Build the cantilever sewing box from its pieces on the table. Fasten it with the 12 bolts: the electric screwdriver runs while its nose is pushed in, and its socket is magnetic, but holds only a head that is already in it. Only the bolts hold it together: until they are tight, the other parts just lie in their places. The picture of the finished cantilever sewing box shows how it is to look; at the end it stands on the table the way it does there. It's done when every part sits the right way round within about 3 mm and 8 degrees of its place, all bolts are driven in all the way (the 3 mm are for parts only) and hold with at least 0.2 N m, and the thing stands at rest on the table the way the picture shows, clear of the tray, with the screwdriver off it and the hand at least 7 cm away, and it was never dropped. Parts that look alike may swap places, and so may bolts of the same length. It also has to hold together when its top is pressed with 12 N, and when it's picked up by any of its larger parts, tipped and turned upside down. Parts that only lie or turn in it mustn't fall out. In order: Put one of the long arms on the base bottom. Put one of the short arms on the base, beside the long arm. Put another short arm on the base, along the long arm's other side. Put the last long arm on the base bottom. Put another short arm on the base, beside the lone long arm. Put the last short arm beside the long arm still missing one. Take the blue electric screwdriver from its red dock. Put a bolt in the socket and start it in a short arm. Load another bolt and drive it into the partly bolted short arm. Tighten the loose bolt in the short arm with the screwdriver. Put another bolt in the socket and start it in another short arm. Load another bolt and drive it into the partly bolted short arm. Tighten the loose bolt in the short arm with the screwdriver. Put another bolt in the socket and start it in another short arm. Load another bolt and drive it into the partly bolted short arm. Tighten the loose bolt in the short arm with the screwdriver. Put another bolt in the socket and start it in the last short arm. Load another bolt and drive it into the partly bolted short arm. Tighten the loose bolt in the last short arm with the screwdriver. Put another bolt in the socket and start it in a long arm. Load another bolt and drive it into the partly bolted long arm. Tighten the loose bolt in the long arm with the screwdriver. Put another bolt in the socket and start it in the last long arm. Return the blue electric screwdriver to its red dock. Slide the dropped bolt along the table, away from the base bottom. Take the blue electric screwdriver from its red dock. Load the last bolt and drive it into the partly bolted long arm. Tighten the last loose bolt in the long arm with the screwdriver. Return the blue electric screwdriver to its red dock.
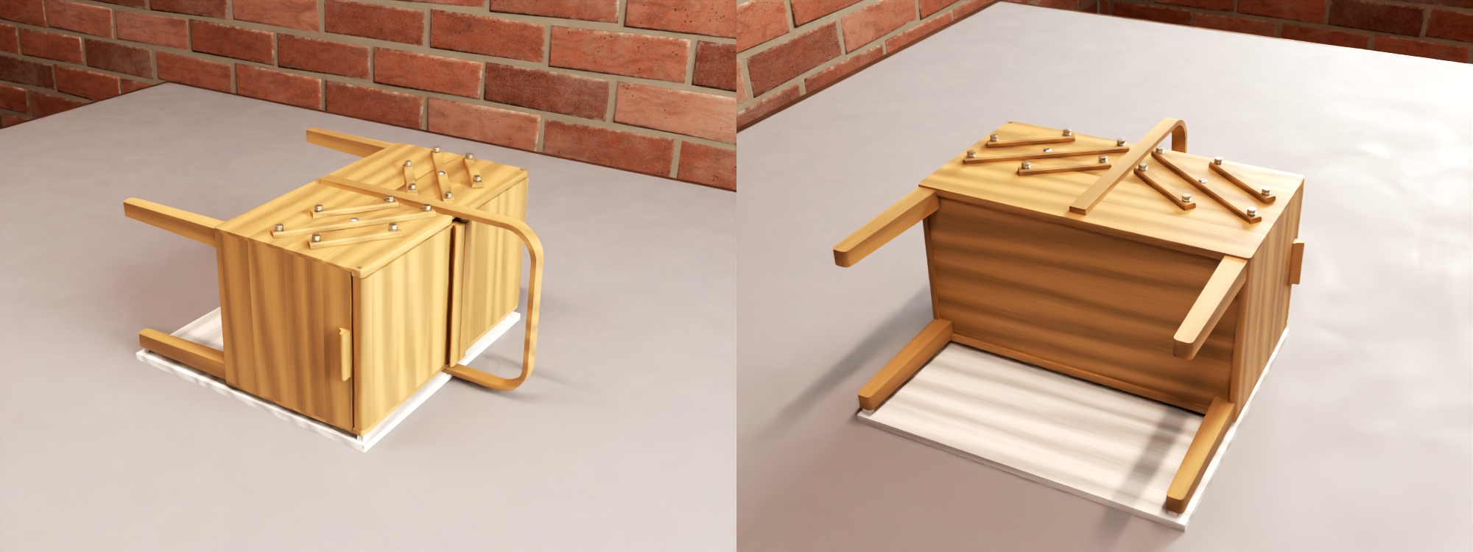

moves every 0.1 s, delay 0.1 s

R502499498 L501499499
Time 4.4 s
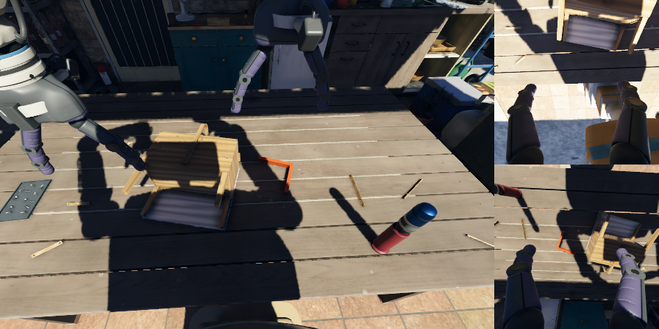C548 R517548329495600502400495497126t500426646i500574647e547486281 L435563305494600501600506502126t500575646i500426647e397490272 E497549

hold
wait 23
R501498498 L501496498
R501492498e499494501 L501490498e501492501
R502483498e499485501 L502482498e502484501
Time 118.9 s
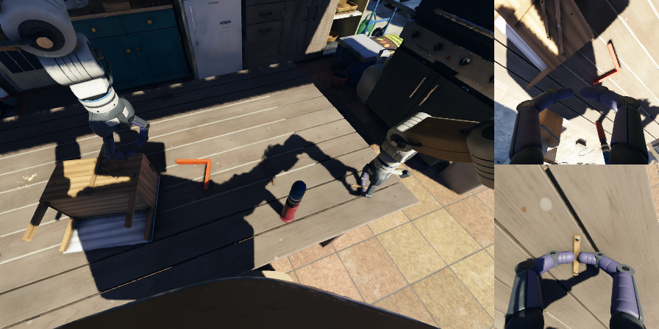C555 R604666343497600496471496405004t500489629i500510629e601559297 L431602330496600496549505587009t500513630i500488630e398513295 E500555

R499480498500500501500
R500469498
R500460498
R499452497
R498449497499500500500
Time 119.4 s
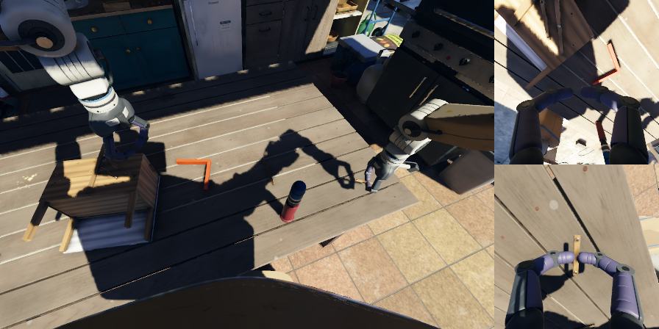C555 R604654343496600497471496404004t500489629i500510629e608549296 L431602330496600496549505587009t500513630i500488630e398513295 E500555

R498448497
R499448499
R499449500
R499447500499501500500
R497448499499503500500
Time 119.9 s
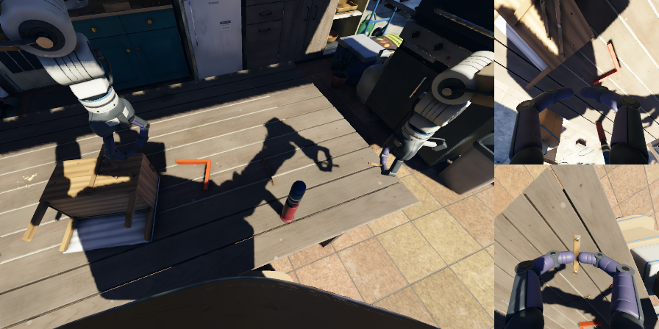C555 R604626343496600497471496405004t500489629i500510629e616530292 L431602330496600496549505587009t500513630i500488630e398513295 E500555

R488453501499510500500
R473461504499523500500e482478509
R460474507499533500500e472482515
R454485510499539500500e466488519
R452491511499542500500e464494520
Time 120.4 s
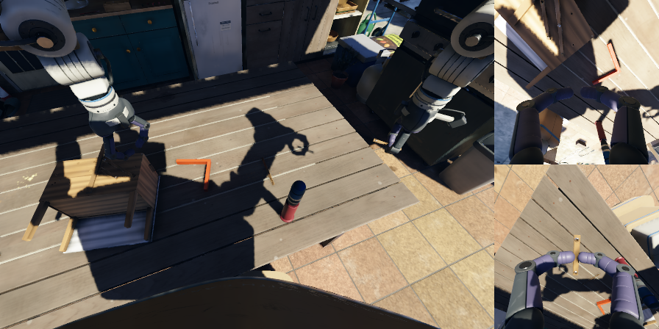C555 R595607345495600498444496417003t500489629i500510629e612520293 L431602330496600496549505587009t500513630i500488630e398513295 E500555

R454494510500541500500e464497518
R461496507500535500500
R471497504500526501500i500496499e475500509
R482498502500516501500t500503499
hold
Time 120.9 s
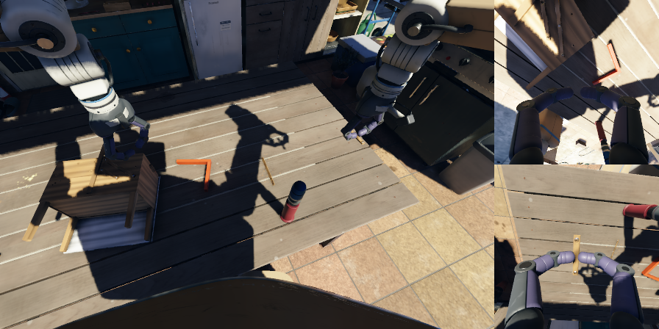C555 R576605350495600500406495467003t500489629i500510629e597518301 L431602330496600496549505587009t500513630i500488630e398513295 E500555

R499499499i500496498
Ri500495497
hold
hold
R500498498501501500500
